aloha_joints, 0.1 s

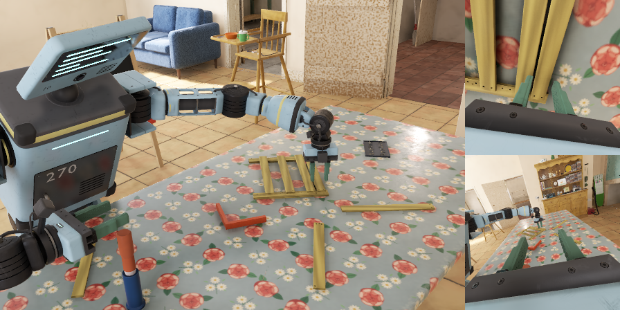R joints 102 47 -61 80 -22 62 -76, 592 -151 329, 0 100 0, 100 0 0, 58. L joints 110 67 -91 45 -84 79 114, 499 686 40, 1 -1 -100, 69 73 0, 37. Torso joints 362. Base. Camera 1319 -511 810, -66 62 -43, 70 71 -4
[1.912, 1.164, -1.588, 0.778, -1.468, 1.383, 1.989, 0.34, 1.784, 0.813, -1.064, 1.389, -0.386, 1.091, -1.318, 0.53, 0.362, 0.000, 0.000, 0.000]

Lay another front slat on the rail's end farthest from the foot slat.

[1.950, 1.178, -1.582, 0.802, -1.488, 1.422, 2.003, 0.34, 1.784, 0.813, -1.064, 1.389, -0.387, 1.091, -1.318, 0.53, 0.362, 0.000, 0.000, 0.000]
